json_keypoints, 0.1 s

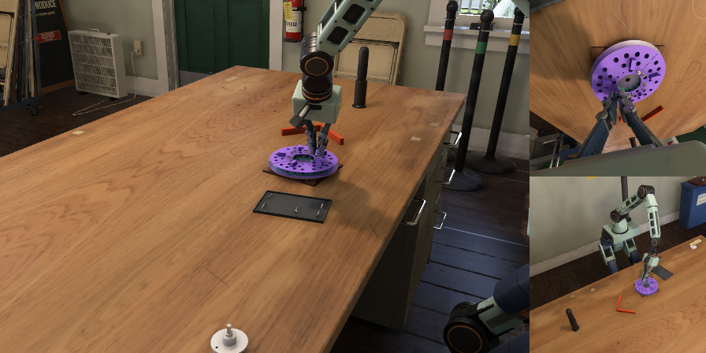R 553 -105 64, 14 -47 -87, 99 15 8, 6. Base. Camera 156 946 509, 41 -81 -42, -89 -46 1
{"arm": {"points": [536.5, -49.1, 169.2, 540.4, -107.0, 63.4, 566.0, -102.9, 65.3]}, "base": [0.0, 0.0, 0.000]}

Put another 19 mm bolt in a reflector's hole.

{"arm": {"points": [535.5, -48.4, 166.2, 539.8, -106.2, 60.4, 564.9, -102.3, 62.3]}, "base": [0.0, 0.2, 0.000]}
